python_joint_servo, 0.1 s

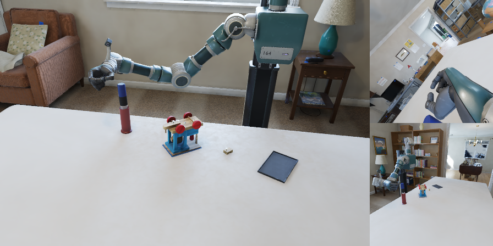R joints 3 43 62 71 96 -70 21, 430 -639 232, 75 66 -5, 66 -75 0, 2, tips 17 34 107, 18 60 108, 6 44 74, -10 40 66, -21 39 59. Torso joints 635. Base. Camera 1397 -190 662, -85 -13 -51, -15 99 1
arm.servo_j([0.058, 0.742, 1.089, 1.231, 1.676, -1.228, 0.361])
arm.gripper.move(0.002)
arm.move_thumb(0.017, 0.034, 0.107)
arm.move_index(0.018, 0.060, 0.108)
arm.move_middle(0.006, 0.044, 0.074)
arm.move_ring(-0.010, 0.040, 0.066)
arm.move_little(-0.021, 0.039, 0.059)
torso.move(0.635)
base.move(0.000, 0.000, 0.000)

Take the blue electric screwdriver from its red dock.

arm.servo_j([0.092, 0.694, 1.079, 1.204, 1.679, -1.189, 0.310])
arm.gripper.move(0.003)
arm.move_thumb(0.017, 0.035, 0.107)
arm.move_index(0.018, 0.059, 0.108)
arm.move_middle(0.006, 0.044, 0.075)
arm.move_little(-0.021, 0.040, 0.059)
